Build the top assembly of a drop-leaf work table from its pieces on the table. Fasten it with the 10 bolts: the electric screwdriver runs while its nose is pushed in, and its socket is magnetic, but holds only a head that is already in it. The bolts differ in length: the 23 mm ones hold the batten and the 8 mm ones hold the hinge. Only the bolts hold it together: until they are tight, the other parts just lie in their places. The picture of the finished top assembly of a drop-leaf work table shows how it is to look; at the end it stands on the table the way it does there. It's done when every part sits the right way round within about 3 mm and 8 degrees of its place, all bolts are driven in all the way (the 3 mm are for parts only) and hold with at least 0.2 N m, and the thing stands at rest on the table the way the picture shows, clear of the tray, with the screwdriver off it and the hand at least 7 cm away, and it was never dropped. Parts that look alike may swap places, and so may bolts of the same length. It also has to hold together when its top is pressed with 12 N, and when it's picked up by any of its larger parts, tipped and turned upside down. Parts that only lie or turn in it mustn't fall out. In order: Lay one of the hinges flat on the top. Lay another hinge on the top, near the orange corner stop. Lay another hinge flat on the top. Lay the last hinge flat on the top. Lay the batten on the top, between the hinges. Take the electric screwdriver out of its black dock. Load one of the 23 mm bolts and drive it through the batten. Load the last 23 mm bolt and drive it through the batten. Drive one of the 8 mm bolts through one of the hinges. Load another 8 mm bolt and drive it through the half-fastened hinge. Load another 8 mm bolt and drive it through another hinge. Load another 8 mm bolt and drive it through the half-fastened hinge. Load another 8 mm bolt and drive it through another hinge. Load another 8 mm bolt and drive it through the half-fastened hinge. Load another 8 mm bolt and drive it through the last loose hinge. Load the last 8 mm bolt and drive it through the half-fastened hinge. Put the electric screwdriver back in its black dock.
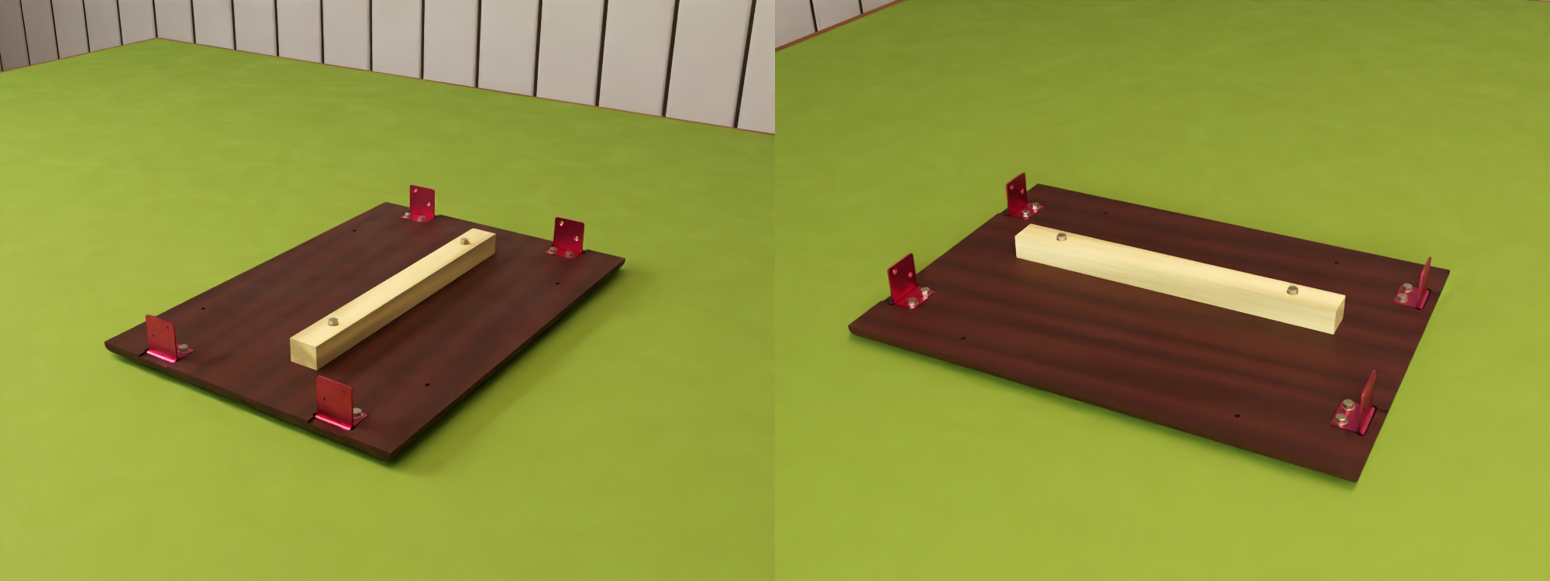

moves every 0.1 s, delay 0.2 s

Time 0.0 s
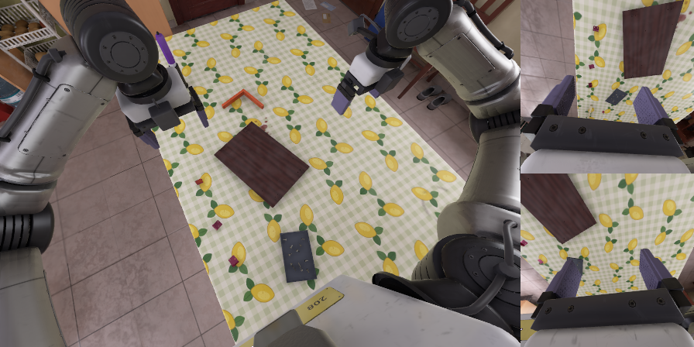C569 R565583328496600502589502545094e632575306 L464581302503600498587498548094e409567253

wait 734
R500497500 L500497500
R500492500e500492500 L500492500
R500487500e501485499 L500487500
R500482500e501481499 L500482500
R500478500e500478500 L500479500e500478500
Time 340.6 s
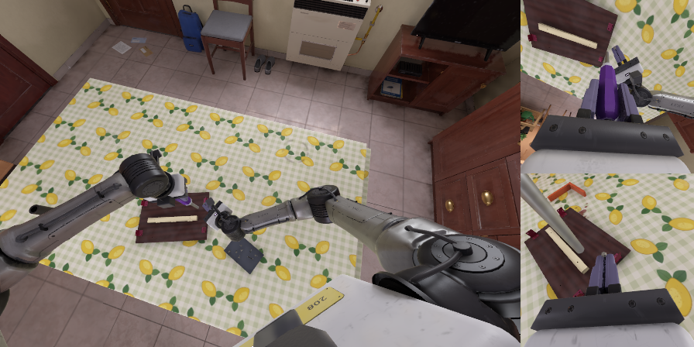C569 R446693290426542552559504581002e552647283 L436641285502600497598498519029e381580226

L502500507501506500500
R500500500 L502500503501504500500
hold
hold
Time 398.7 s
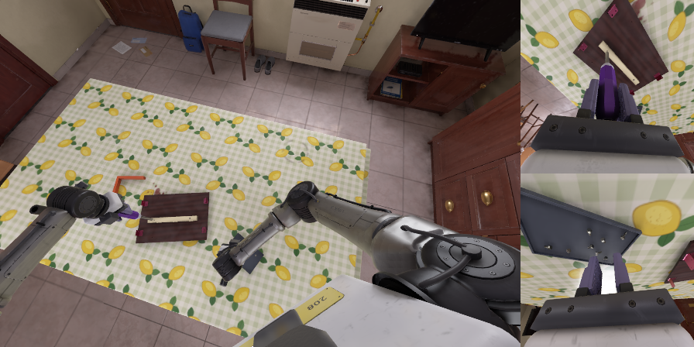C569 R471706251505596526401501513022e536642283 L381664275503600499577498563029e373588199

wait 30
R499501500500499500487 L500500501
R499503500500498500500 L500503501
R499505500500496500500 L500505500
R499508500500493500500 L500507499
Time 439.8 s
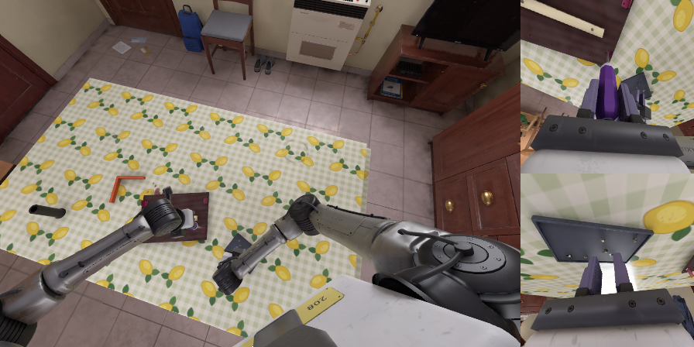C569 R476706246511593534405500530022e538647274 L435670267502600498598498522029e380598212

hold
L500500500
L500501500
L500501500
L500501501
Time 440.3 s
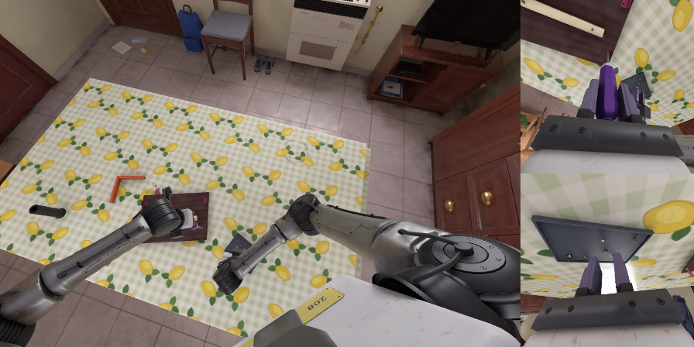C569 R476706246511593534405500530022e538647274 L435670267502600498598498522029e380597212

L500501501
hold
L499500500
L499500500
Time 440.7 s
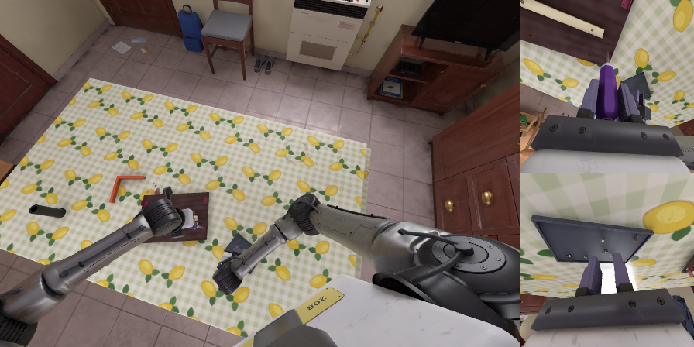C569 R476706246511593534405500530022e538647274 L435671267502600498598498522029e380598212

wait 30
R500500500500500500487
L500500500
R500502500500501500500 L500501500
R500505500500502500500 L500502500
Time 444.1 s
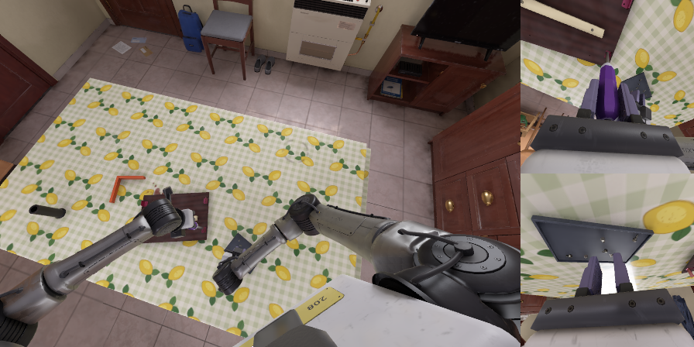C569 R476706246511593534405500530022e538647274 L435671267502600498598498522029e380598212

R500508500500502500500 L500502500
R500509500500503500500 L499502500
R500508500500503500500 L500504500
R500506500500502500500 L500504500
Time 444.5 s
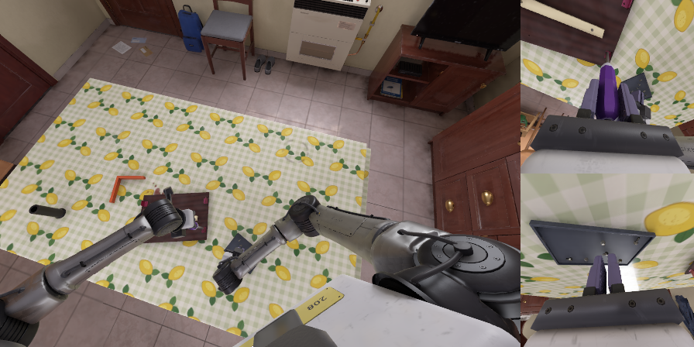C569 R476708246512593534405500533007e538648273 L435672267502600498598498522029e380598212

R500503500
R501502500 L500503500
R501502499
R501502500
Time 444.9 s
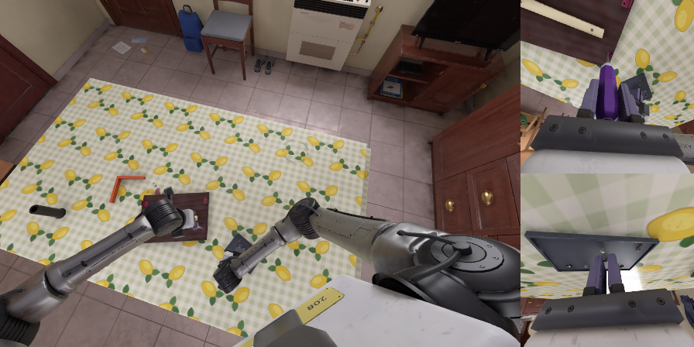C569 R476710246513593534407500536007e538648271 L435672267502600498598498522029e380599212

R500501500
R500501500 L499503499
R500502500
R500502499 L500503500
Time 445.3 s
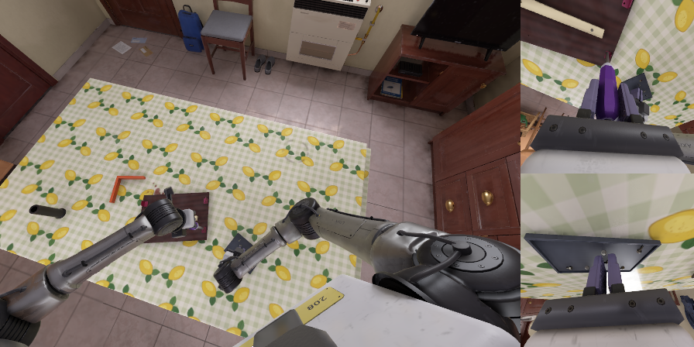C569 R476711246513593534407500536007e538648271 L435672267502600498598498522029e380599212

R500501499
R500501500
R501501500500500500493
hold
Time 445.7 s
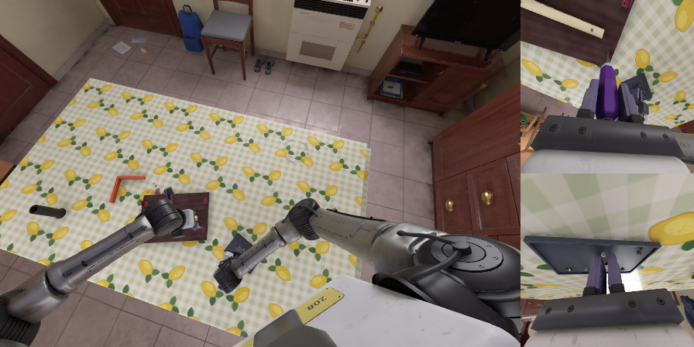C569 R476712246513593534407500535007e538649271 L435672267502600498598498522029e380599212

hold
hold
hold
hold
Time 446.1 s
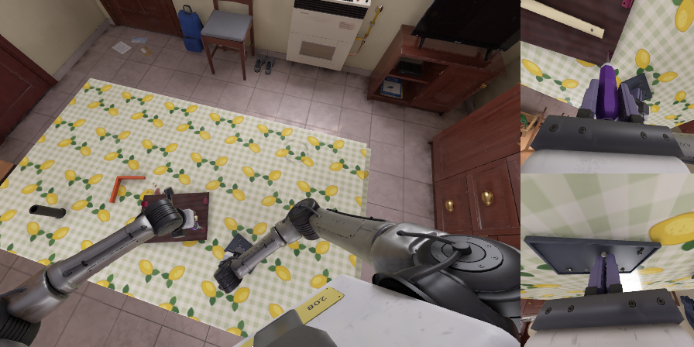C569 R476712246513593534406500535002e538649271 L435672267502600498598498522029e380599212

hold
L499503500
hold
hold
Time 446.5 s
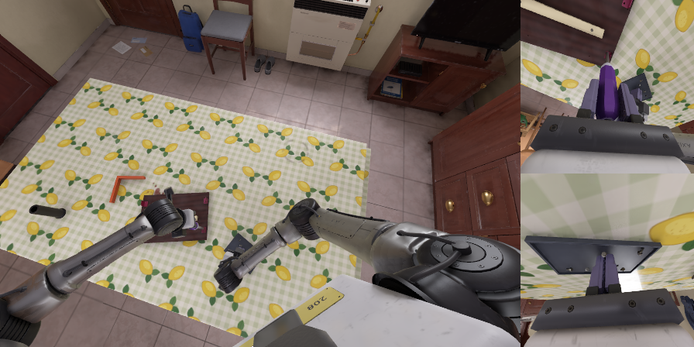C569 R476712246513593534406500535002e538649271 L435673267502600498598498522029e380599212

hold
L500503500
hold
L500503500
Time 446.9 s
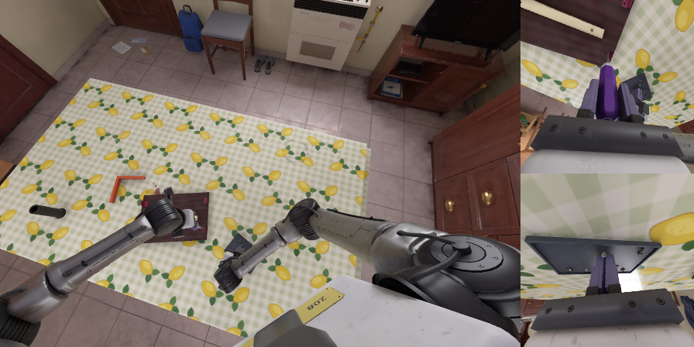C569 R476712246513593534406500535002e538649271 L435673267503600498598498522029e380599212

L500503500
hold
hold
hold
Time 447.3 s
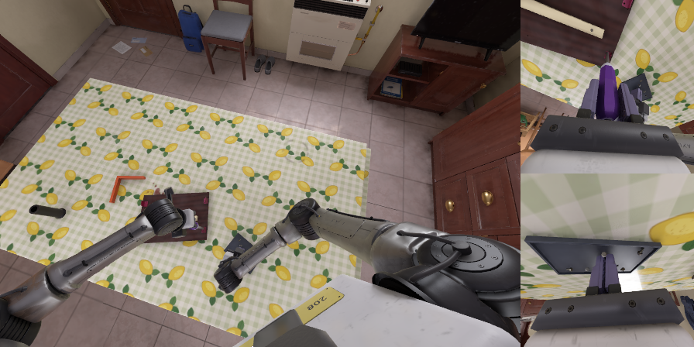C569 R476712246513593534406500535002e538649271 L435673267502600498598498522029e381599212

hold
L500503500
hold
L499503500
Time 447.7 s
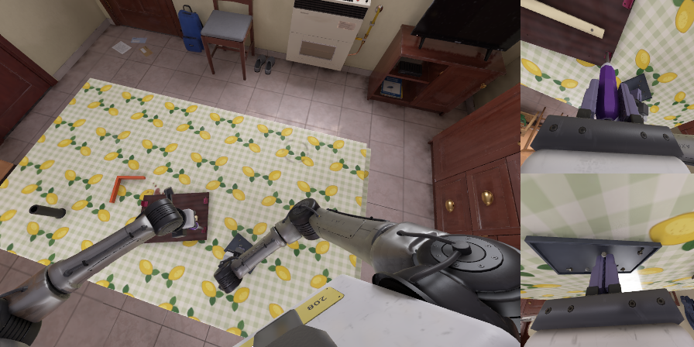C569 R476712246513593534406500535002e538649271 L435673267502600498597498523029e381599212

hold
hold
L500503500
hold
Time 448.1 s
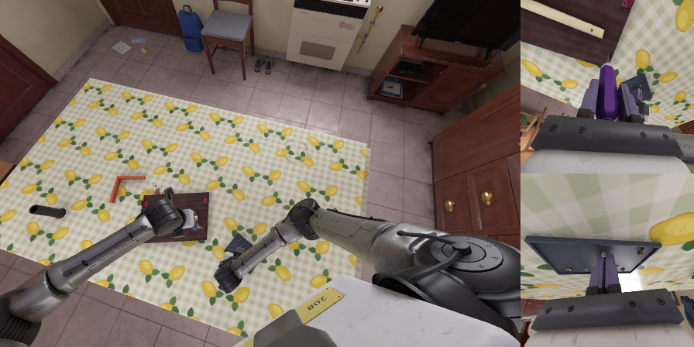C569 R476712246513593534406500535002e538649271 L435673267503600498598498522029e381599212

hold
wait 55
R500499500 L499502500
R500496500 L499501500501500500500
R500490501 L495501499501500497500
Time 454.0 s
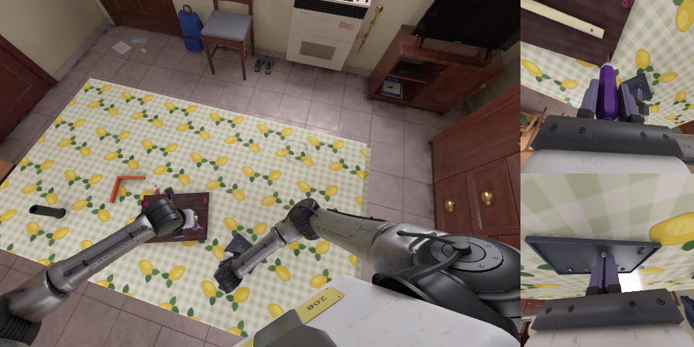C569 R476712246513593534406500535002e538649271 L435673267503600498598498522029e381599212

R500485501499501500500 L491500498501500494500
R498484503497505501500e501497509 L486501497502500491500
R496485505495508503500 L483502496503500488500
R494488508493513504500 L480504496503500487500e491493474
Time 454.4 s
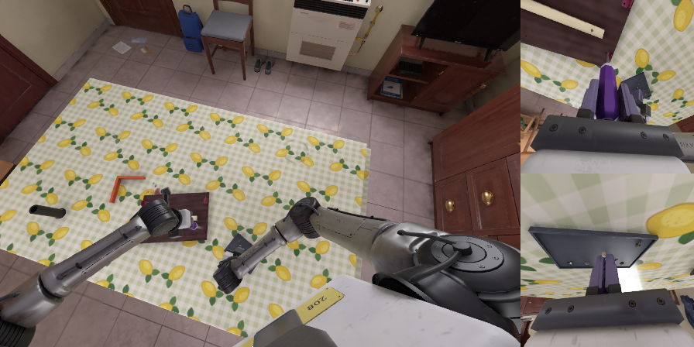C569 R476708246513593533407501536002e538648272 L432672267508600498597493522029e379598209

R492492511490518505500 L480505496503500486500
R490495513488520507500 L480506496503500486500
R488496514488521509500 L481506496503500487500
R487496514488522511500 L484502496502500490500
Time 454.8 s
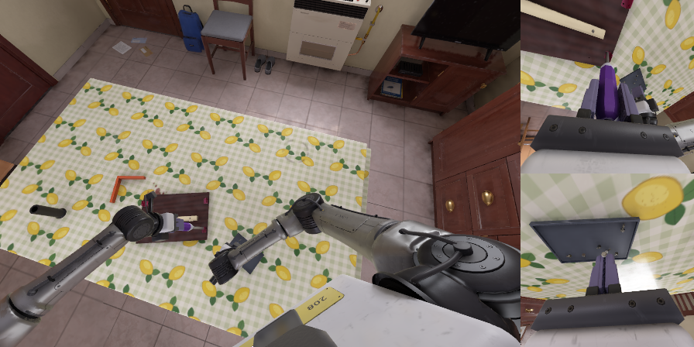C569 R474703250513597520415500553002e541648275 L424674265528596503594472521029e375596198

R487496514489522512500 L488496497502499493500
R487496515491522512500 L493488500
R485495515491522513500 L499479503500500500500
R485495516492522514500 L504471510499500505500
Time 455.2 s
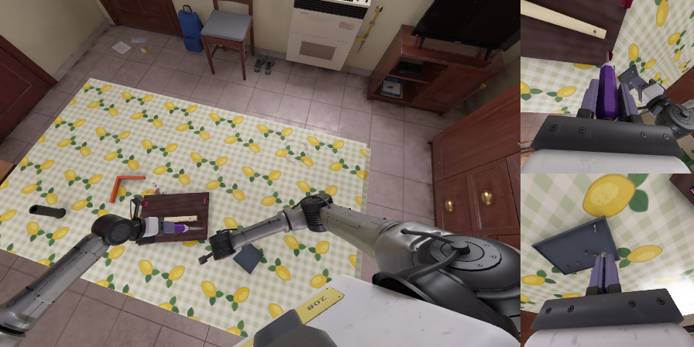C569 R469701257500600499437501578002e547649276 L418675263543590507588457520029e374595190

R486496517494522514500 L509466516498500509500e497484518
R486496517495522515500 L514462522497500513500
R486495516496522515500 L517460527497499516500
R486494517498522515500 L519460529497499517500
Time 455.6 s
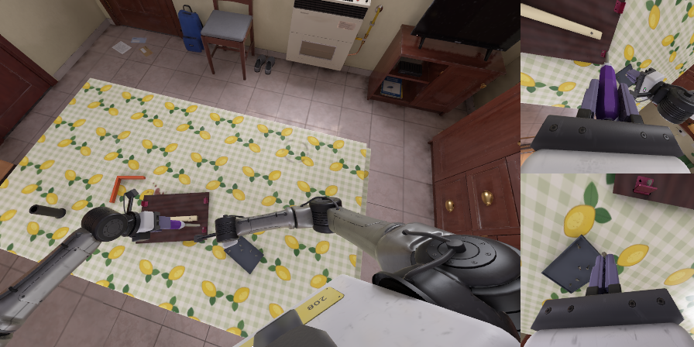C569 R465699264478597490467502594002e553651274 L419663267537593505591463521029e373590193

R485494517499522516500 L520461528497499516500
R485494518501522516500 L522470523497499513500
R486493518502522516500 L523481516498499510500e514489538
R486493518503522516500 L521491508499500506500
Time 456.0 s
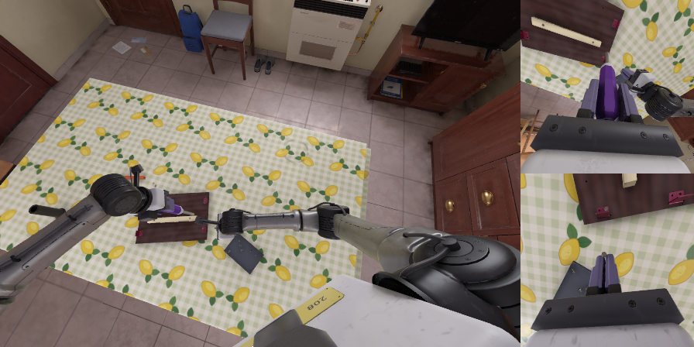C569 R460697271454589497500503600002e558653269 L426646279513599501596488523029e376583212

R486493518504522515500 L516498503
R486493520506522514500 L509501500
R486493522507522514500 L503500499500500500500
R487493521506518512500
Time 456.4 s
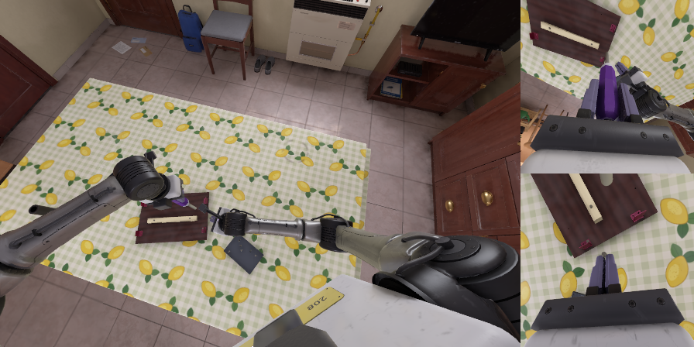C569 R455695278437576519532503595002e560656258 L435641283503600499597498524029e380580224

R488493519505513508500
R490495516503509505500 L500499501
R492497511
R495498506501501501500
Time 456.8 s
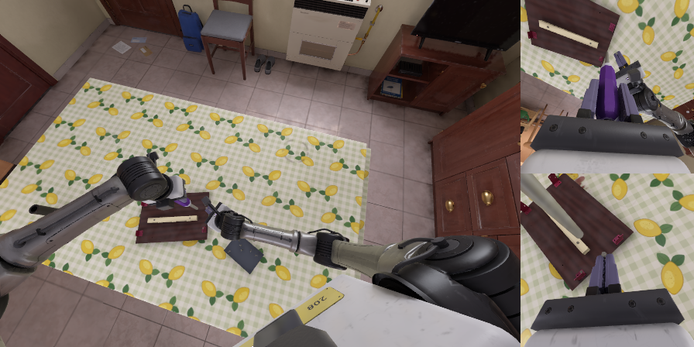C569 R450693286433562542556504583002e554658247 L436641283503600499597498524029e380581225

R498499503
hold
hold
hold
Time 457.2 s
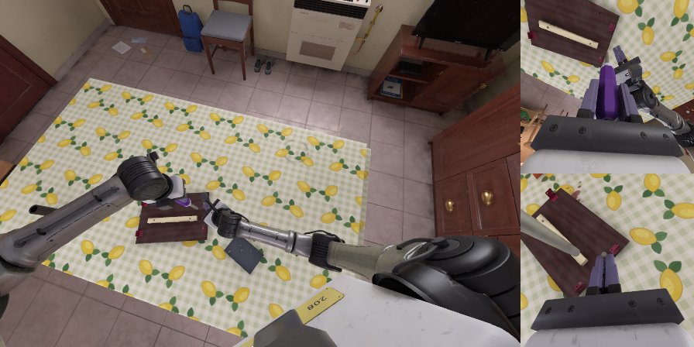C569 R447692289434559545559504581002e551657247 L436641283503600499597498524029e381581225

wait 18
L500499501
L501500504500501500500
L503500507500503500500
L504500510500504500500
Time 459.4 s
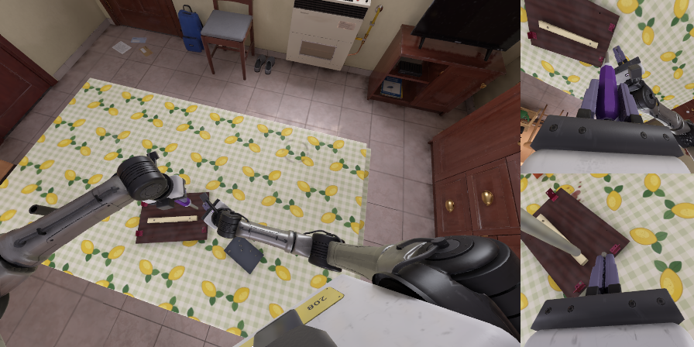C569 R447692289434560545559504581002e551657247 L436641284503600499597498524029e381581225

L504500511500504500500
L504500510500503500500
L502500506
hold
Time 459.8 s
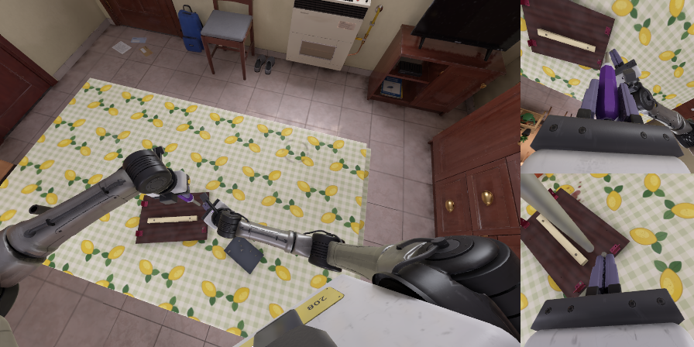C569 R447692289434560545559504581002e551657247 L438642288503600498598498518029e383581228

hold
L500499501
L500499501
hold
hold
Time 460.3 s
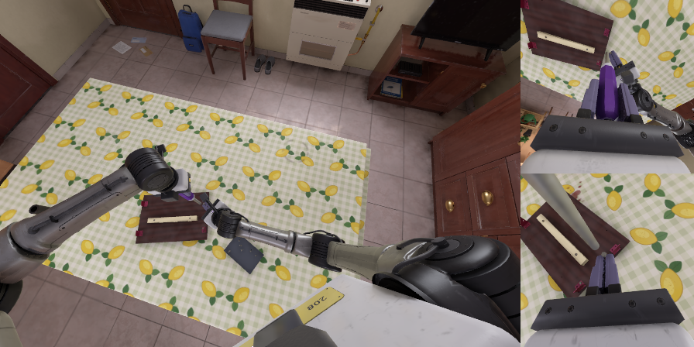C569 R447692289434560545559504581002e551657247 L438642289503600498598498518029e383581230

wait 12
L501500500
L503500500
L504500500
L505500500
L505500500
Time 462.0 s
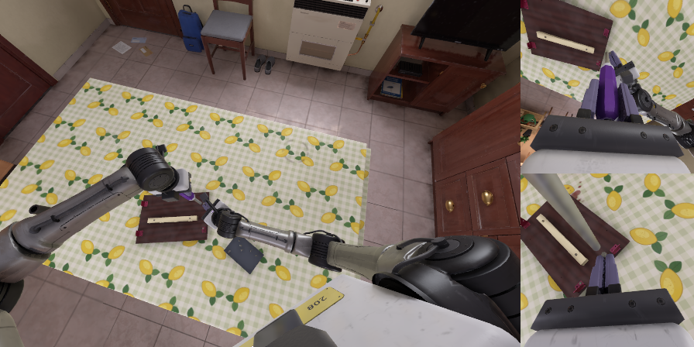C569 R447692289434560545559504581002e551657247 L438642289503600498598498518029e384582230

L504500501
R501499500 L502501501
L501501501
L500501500
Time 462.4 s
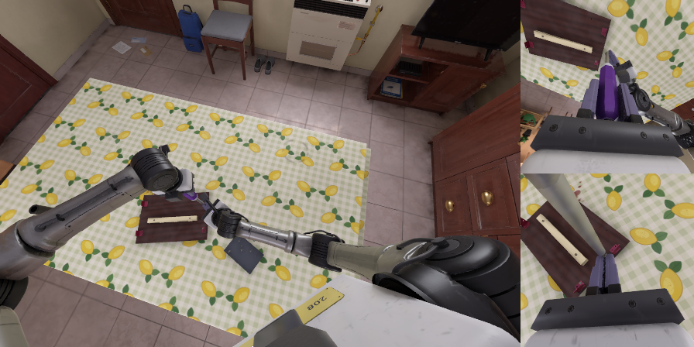C569 R447692289434560545559504581002e551657247 L440643289502600498598498518029e385582231

L500501500
L500501500
hold
L500501500
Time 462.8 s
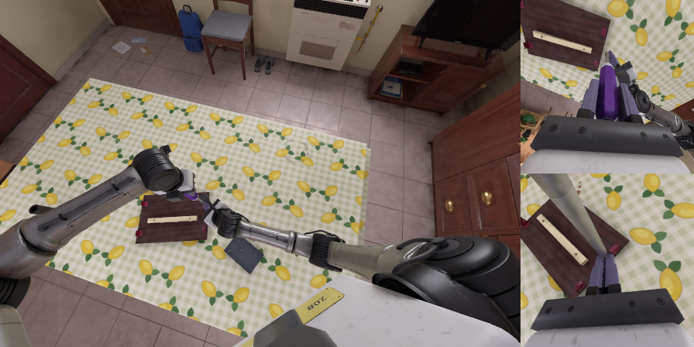C569 R448692289434560545559504581002e552657247 L441644289503600498598498518029e385583231

hold
R499499501 L500501500
hold
L500501500
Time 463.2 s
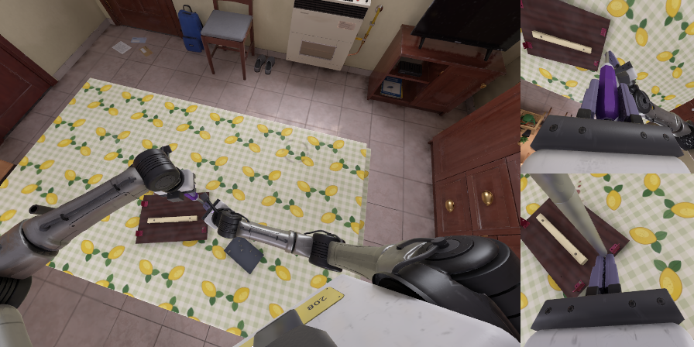C569 R448692289434560545559504581002e552657247 L441644289503600498598498518029e385583231

hold
L500501500
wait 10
L500500500
L500498500
L500497500
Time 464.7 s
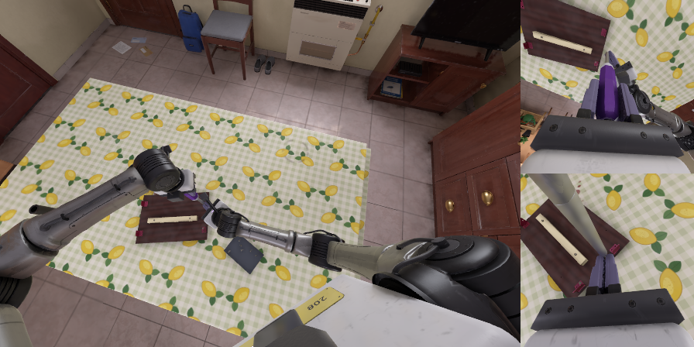C569 R447692289434560545559504581002e551657247 L441644289502600498598498518029e385583232

L500497500500500500500
L501497500
L501499500
hold
